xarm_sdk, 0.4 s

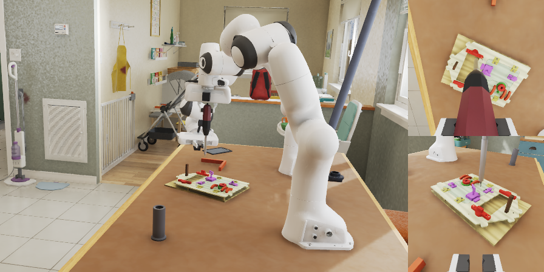R 520 -273 116, -33 91 -27, 93 36 6, 12. L 469 -110 322, 1 -2 -100, -100 0 -1, 34. Camera 208 1623 590, 15 -96 -22, -99 -16 4
right.set_servo_cartesian([520.2, -273.3, 115.7, 167.0, -74.2, 123.5])
right.set_gripper_position(127)
left.set_servo_cartesian([468.8, -110.2, 322.2, -179.6, -1.3, -90.0])
left.set_gripper_position(363)

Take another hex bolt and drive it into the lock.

right.set_servo_cartesian([495.1, -367.2, 103.9, 167.1, -54.6, 127.5])
left.set_servo_cartesian([421.8, -66.2, 288.1, -180.0, -1.0, -90.0])
left.set_gripper_position(0)
